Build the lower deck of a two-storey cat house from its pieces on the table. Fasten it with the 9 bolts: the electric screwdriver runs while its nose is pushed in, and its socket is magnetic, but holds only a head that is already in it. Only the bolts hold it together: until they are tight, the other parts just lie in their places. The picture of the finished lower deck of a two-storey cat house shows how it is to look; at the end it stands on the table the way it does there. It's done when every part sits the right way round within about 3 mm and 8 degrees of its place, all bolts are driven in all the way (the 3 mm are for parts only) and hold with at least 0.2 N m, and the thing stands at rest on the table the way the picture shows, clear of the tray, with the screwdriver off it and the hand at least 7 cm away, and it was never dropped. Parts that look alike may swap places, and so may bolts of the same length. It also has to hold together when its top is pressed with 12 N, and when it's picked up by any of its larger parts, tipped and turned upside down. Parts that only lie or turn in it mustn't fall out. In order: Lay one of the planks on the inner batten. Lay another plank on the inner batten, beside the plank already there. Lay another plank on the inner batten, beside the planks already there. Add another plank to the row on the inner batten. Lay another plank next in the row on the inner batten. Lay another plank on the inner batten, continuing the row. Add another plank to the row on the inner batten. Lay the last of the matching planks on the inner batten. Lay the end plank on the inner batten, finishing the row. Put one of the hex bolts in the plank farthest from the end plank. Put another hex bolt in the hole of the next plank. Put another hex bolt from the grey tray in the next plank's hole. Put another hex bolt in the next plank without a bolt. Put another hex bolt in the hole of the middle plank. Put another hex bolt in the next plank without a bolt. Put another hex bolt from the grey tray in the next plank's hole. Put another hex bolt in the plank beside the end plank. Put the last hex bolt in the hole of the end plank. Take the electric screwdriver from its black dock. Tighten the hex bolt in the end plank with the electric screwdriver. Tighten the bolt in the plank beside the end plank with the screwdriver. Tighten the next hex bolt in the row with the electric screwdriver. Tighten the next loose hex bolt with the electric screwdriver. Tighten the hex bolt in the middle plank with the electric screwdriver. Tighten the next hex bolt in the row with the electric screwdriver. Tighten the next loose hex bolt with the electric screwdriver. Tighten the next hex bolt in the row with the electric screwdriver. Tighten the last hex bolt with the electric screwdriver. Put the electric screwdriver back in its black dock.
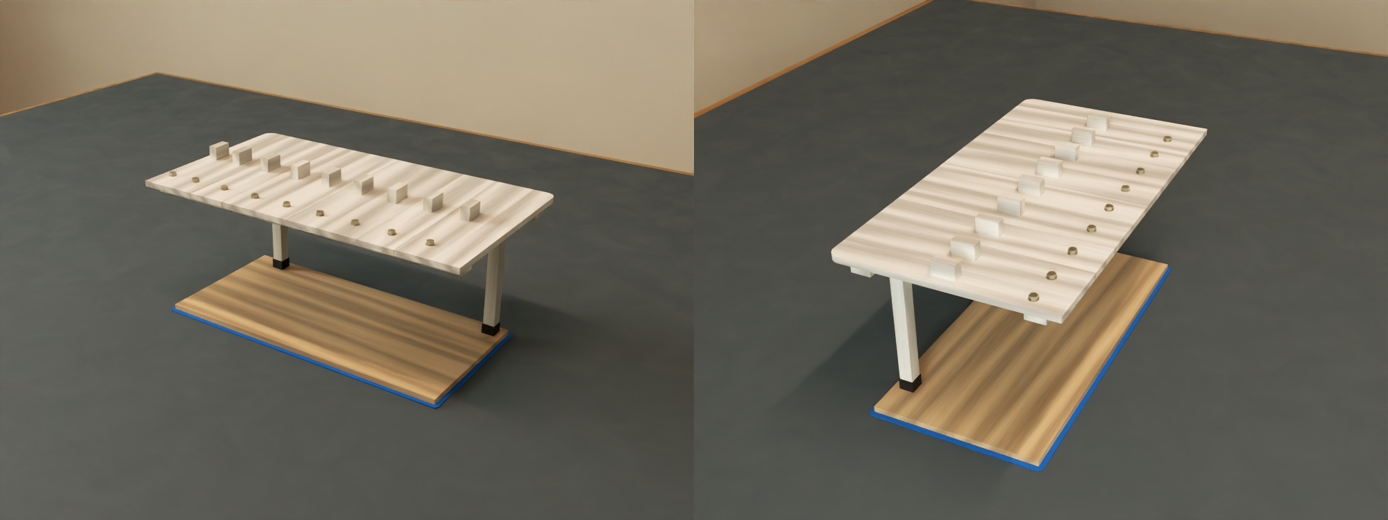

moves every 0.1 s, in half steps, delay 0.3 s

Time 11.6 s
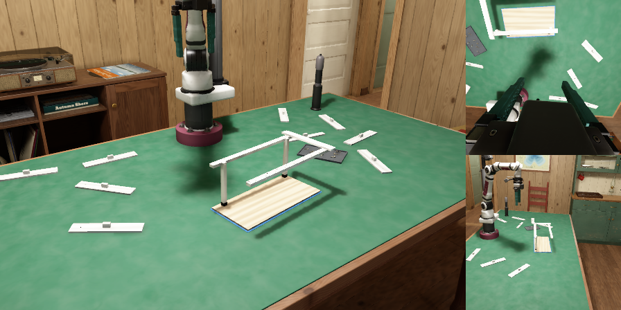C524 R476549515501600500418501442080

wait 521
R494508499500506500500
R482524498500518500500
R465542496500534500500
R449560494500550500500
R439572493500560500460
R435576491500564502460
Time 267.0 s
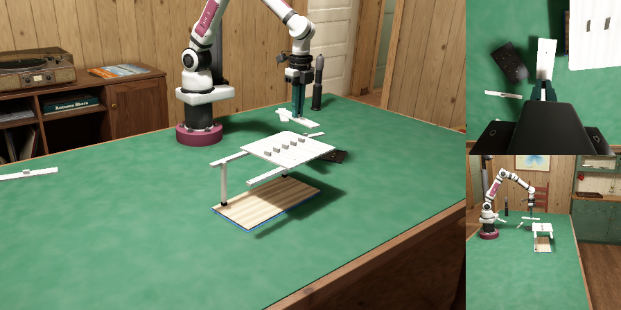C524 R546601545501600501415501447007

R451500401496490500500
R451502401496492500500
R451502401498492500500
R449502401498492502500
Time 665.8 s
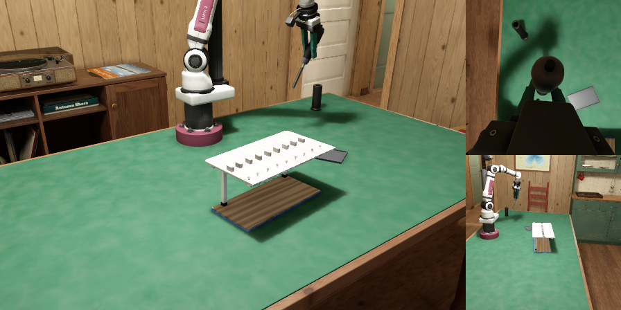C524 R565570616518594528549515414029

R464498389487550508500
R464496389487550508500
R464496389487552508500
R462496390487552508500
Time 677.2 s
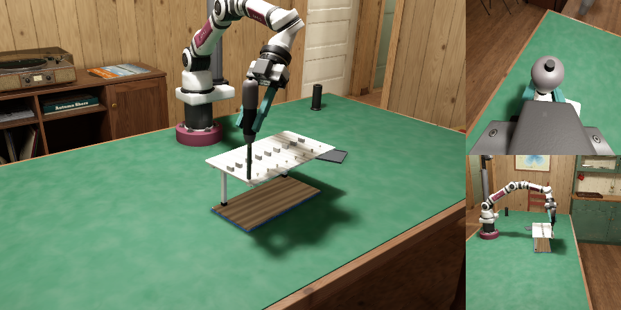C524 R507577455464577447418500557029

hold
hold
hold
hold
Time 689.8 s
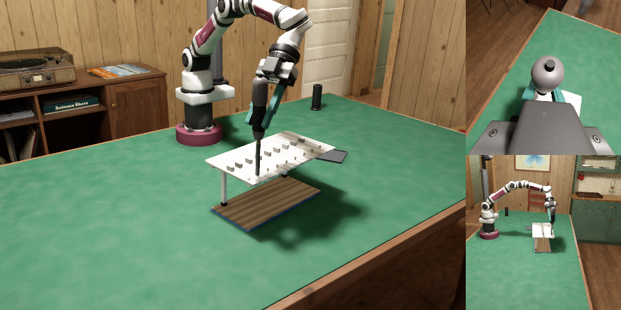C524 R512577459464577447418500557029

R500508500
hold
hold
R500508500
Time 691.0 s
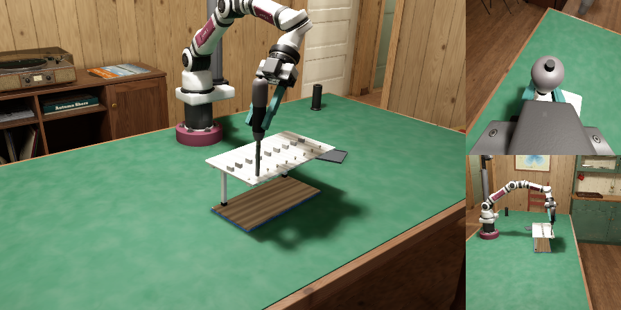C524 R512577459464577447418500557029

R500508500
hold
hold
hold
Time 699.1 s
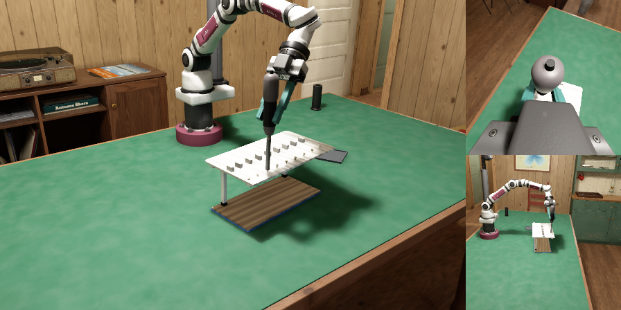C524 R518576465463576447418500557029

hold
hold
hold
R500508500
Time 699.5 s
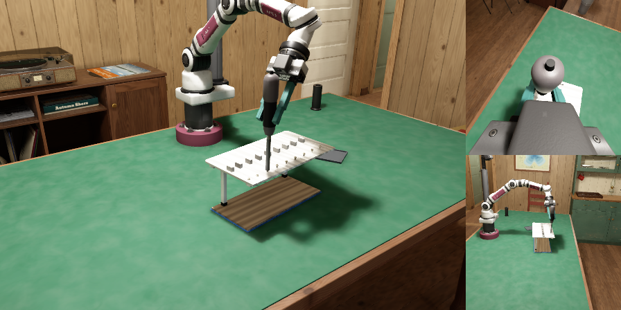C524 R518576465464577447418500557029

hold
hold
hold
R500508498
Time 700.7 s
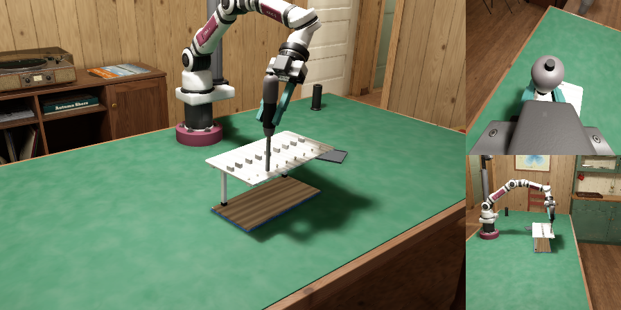C524 R518577465464576447418500557029

hold
R498508498
hold
R498508500
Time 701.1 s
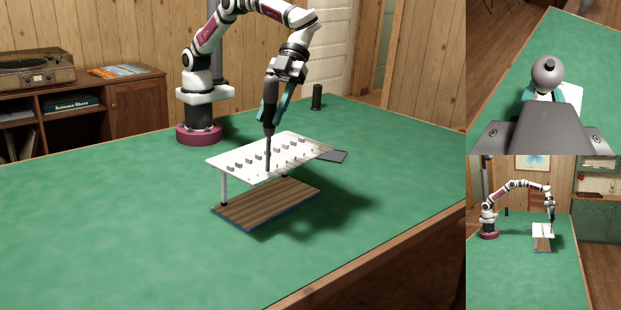C524 R518577465464576447418500557029

R500508500
hold
hold
hold
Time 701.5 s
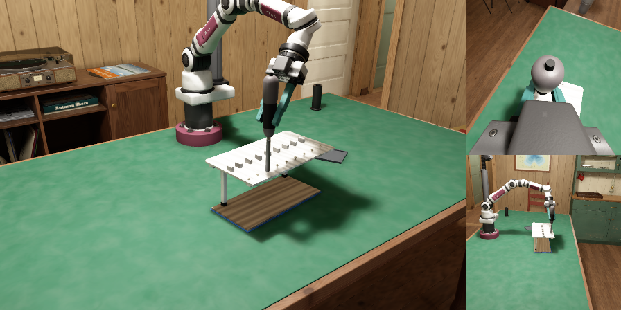C524 R518577465464576447417500557029

hold
hold
hold
hold
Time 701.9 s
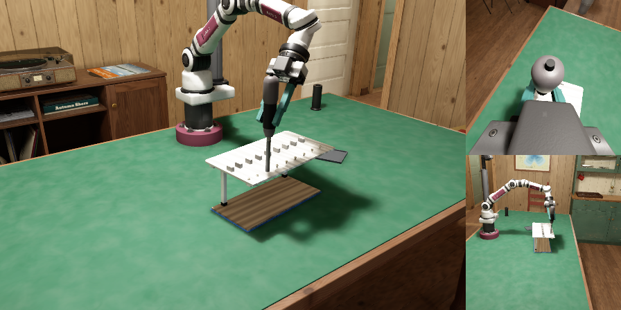C524 R518577465464576447418500557029

hold
hold
hold
hold
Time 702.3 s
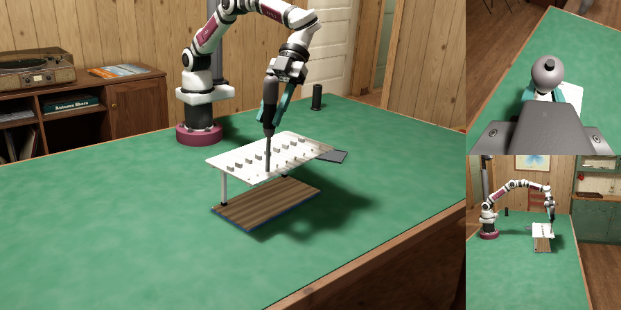C524 R518577465464576447418500557029

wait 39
R498506500
R498498500
R500490500
R500486500
R500480502
R504480504
R509484507
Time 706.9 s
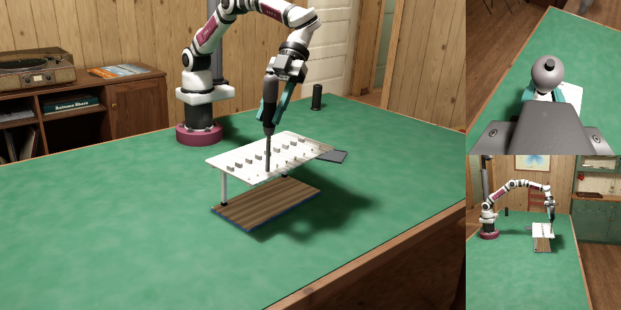C524 R518577465464576447418500557029

R514490515
R518494518
R520498520
R520500518
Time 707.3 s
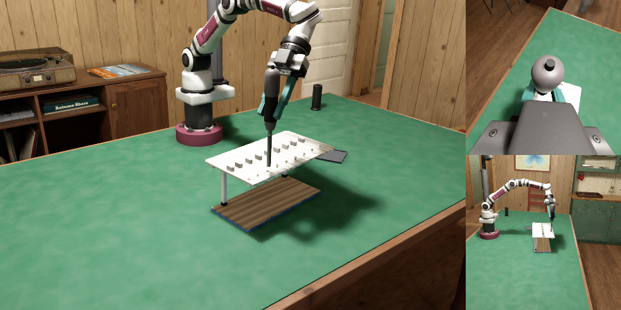C524 R519573466464577447418500557029

R515502512
R509504509
R505504506
R502504502
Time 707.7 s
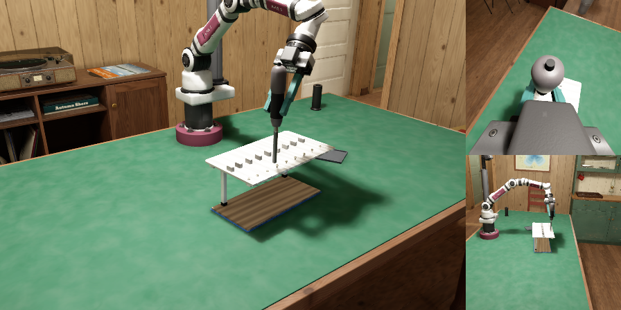C524 R523573470464576447418500557029

hold
R500502500
R500502500
R500504500
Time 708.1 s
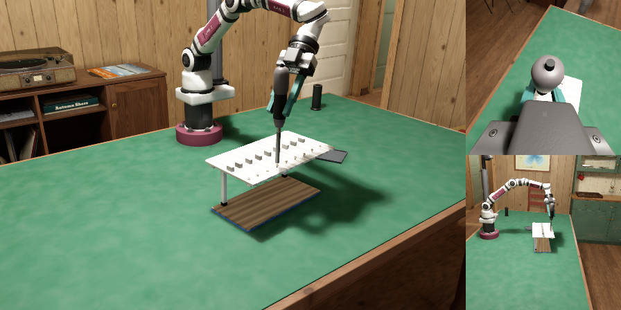C524 R525574471464577447418500557029

R500506500498500500500
R500506502
R500508502
R500510500
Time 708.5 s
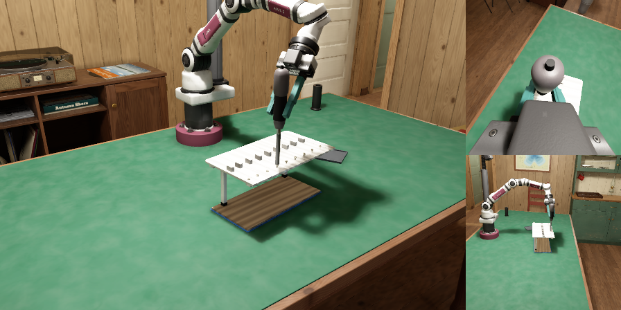C524 R524575471464576447418500557029

hold
R498508500
hold
hold
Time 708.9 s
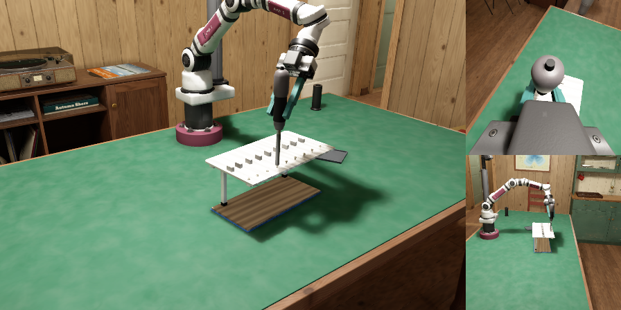C524 R525575471463576446418501557029

R500506498
hold
hold
R498506500
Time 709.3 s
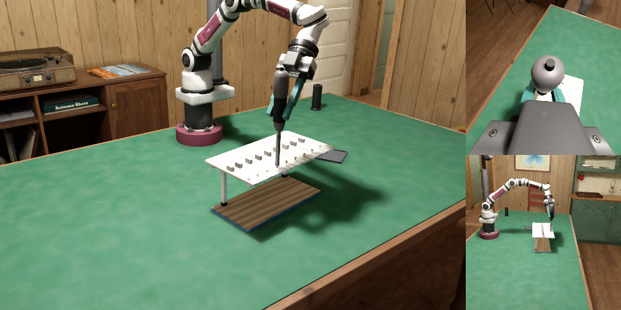C524 R524576471464576446418501557029

hold
R498508498
hold
hold
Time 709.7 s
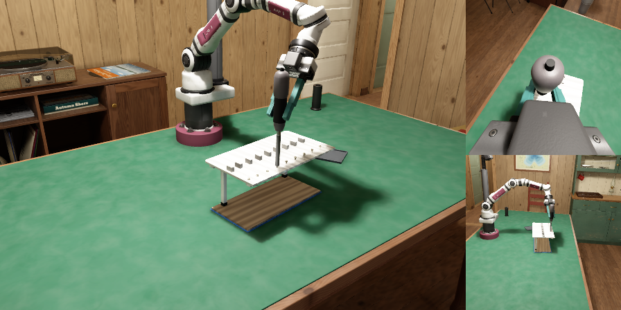C524 R524576471464576446418501557029

R500506500
hold
hold
hold
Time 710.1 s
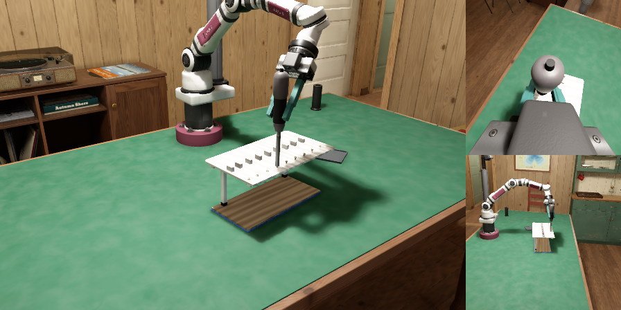C524 R524576471464576446418501557029

R500508498
hold
hold
hold
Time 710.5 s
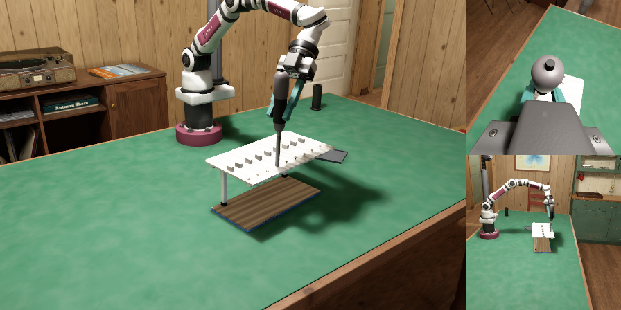C524 R525576471464576446418501557029

R498508498
hold
hold
hold
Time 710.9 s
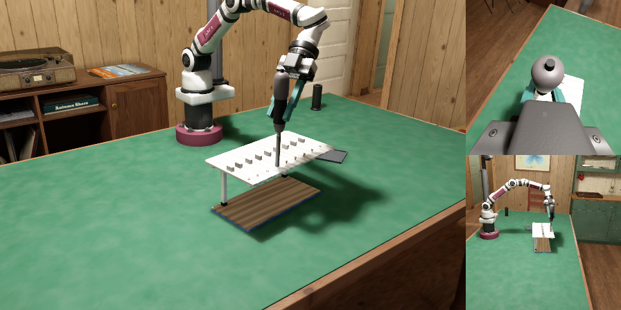C524 R525577471463576446418500557029

R500508498
hold
hold
hold
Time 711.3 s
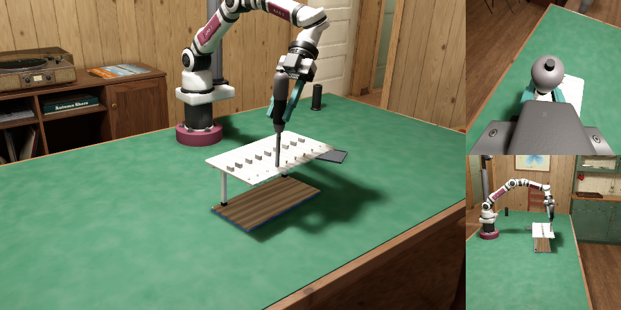C524 R524577471464576446418501557029

hold
R500508500
hold
hold
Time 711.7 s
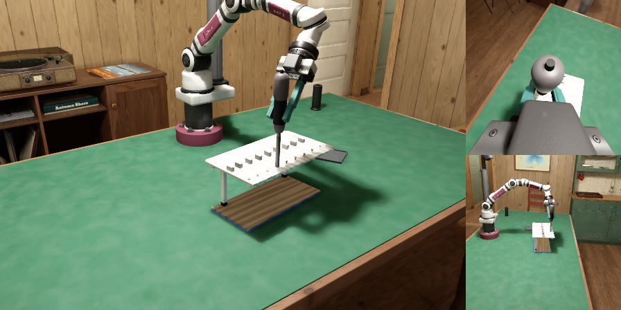C524 R525577471464576447418500557029

R498506498
hold
hold
R500508498
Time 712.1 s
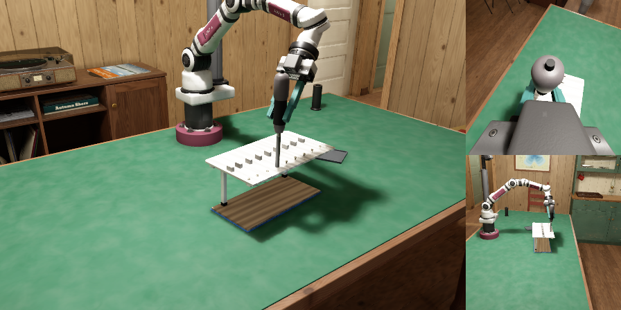C524 R525577471463576446418500557029

hold
hold
hold
R498506498500502500500
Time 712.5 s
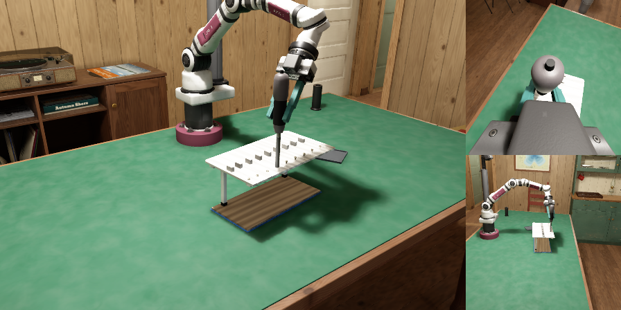C524 R525577471463576446417500557029

hold
hold
R500508500
hold
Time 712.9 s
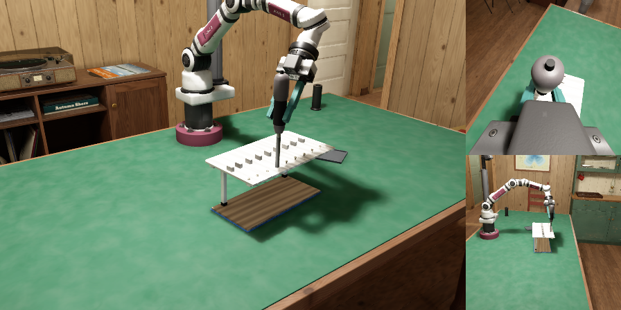C524 R525577471463576447418500557030

hold
hold
hold
hold
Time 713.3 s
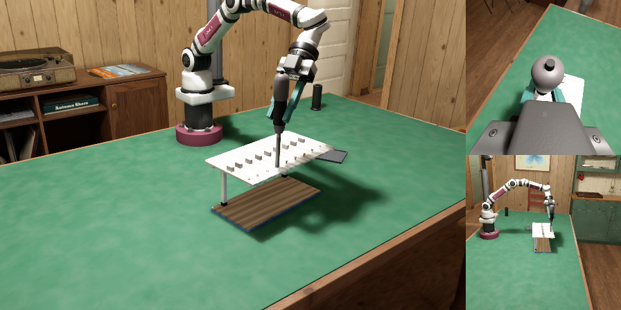C524 R525577471463576446418500557030

hold
hold
hold
hold
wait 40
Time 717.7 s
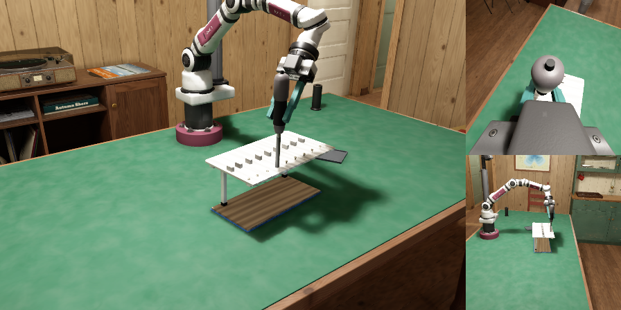C524 R525577471463576446418500557030

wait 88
R498504498
R498496498
R498490498
R500486500
R500482500
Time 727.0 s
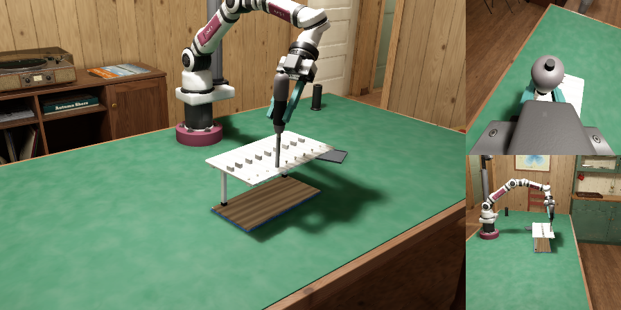C524 R525577471463576447418500557029

R504480504
R509484507
R513490513
R518494516
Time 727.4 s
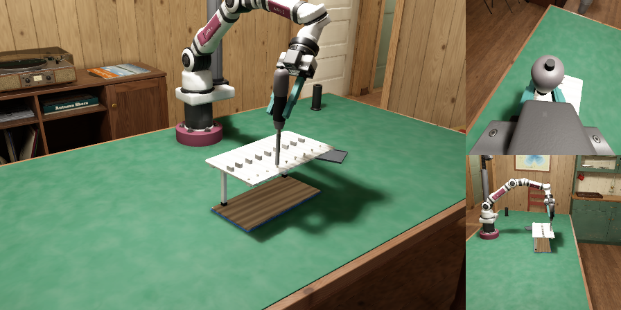C524 R524574471463576447418500557029

R520498520
R520500520
R516504514
R511504509
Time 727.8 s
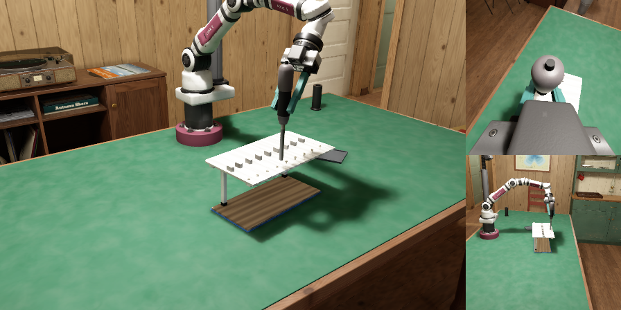C524 R528573474463576447418500557029

R507504505
R502504502
hold
R498502500
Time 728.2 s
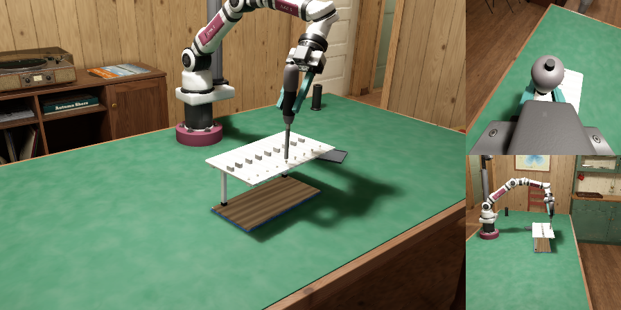C524 R531574476463576447418500557029

R500502500
R500504500
R500504500
R500506500
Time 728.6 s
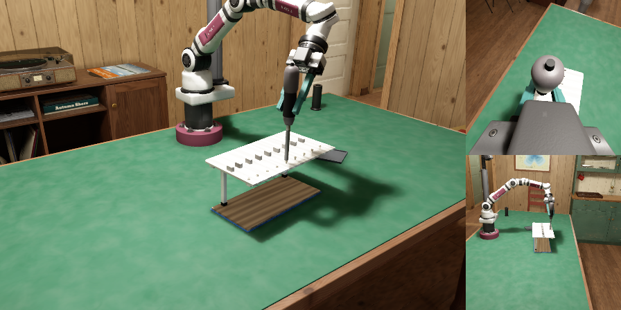C524 R531575476463576447418500557029

R500510500
R500510500
R500508500
hold
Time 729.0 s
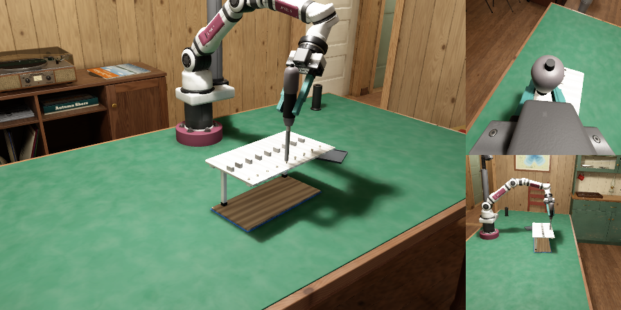C524 R531575476463576447418500557029

hold
R500506498
R498508500
hold
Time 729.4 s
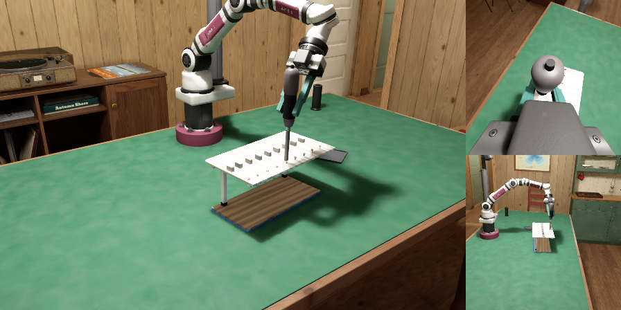C524 R531576477463576447418500557029

R500506500
R500508498
hold
hold
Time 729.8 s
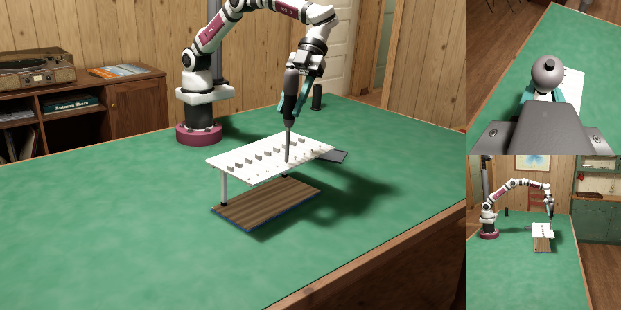C524 R531576477463576447418500557029

hold
R498506500
hold
hold
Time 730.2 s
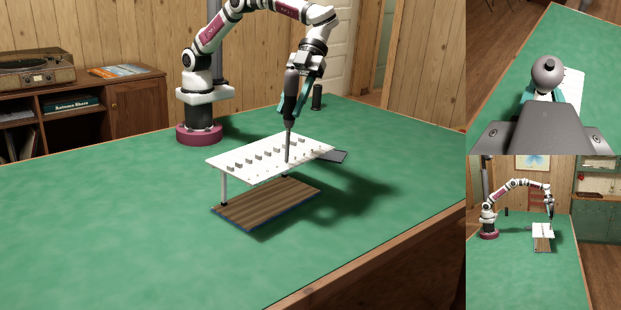C524 R531576476463576447418500557029

R500508498
hold
hold
hold
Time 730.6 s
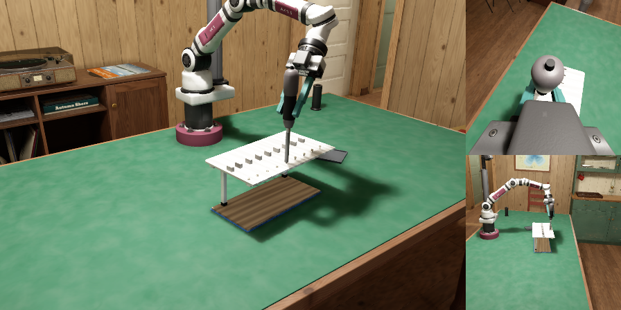C524 R531576477463576447418500557029

R500508500
hold
hold
hold
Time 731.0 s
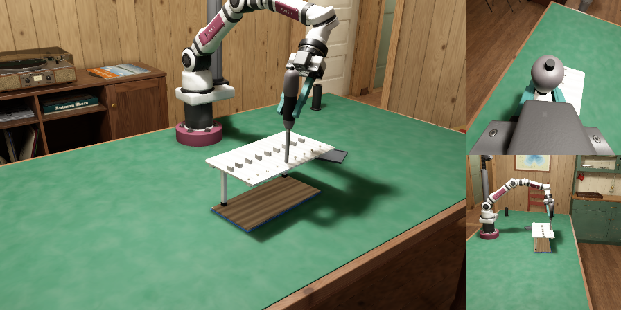C524 R531577477463576447418500557029

hold
hold
R498508498
hold
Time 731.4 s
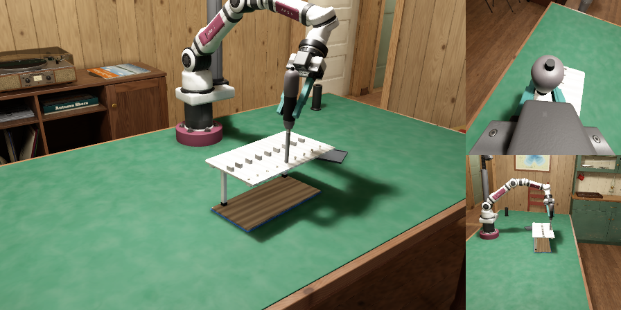C524 R531577477463576447418500557029

hold
R500508500
hold
hold
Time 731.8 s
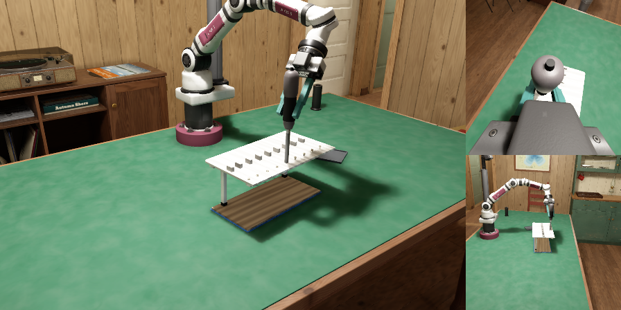C524 R531577477463576447418500557029

R498508498
hold
hold
hold
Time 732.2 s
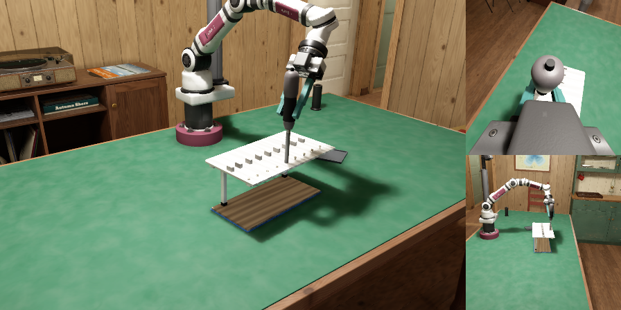C524 R531577477463576447418500557029

hold
hold
hold
hold
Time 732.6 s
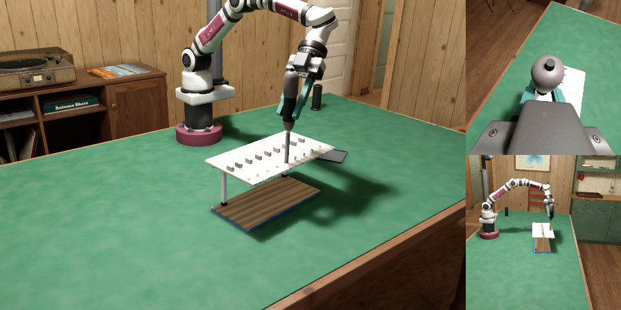C524 R531577477463576447418500557029

hold
hold
hold
hold
